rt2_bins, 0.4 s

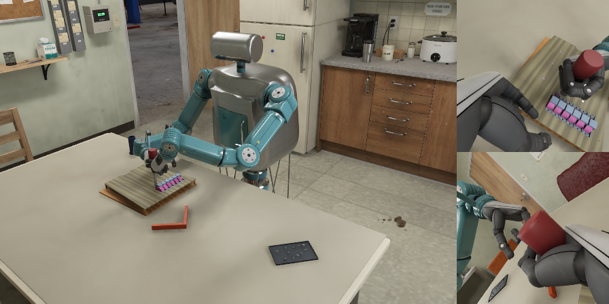R 473 -36 163, -49 87 -3, 87 49 -7, 0, tips 35 65 101, 20 38 67, 5 38 66. L 510 35 179, -66 -34 -68, -74 44 50, 14, tips 15 -26 124, 15 -68 125, 7 -44 74. Base. Camera 1217 1252 899, -58 -69 -43, -76 65 -3

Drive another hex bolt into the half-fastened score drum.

0 128 128 128 128 128 128 255 128 127 129 128 128 128 128 128 128 128 128 128 128 128 128 217 128 128 128 128 128 128 128 128 128 128 128 128
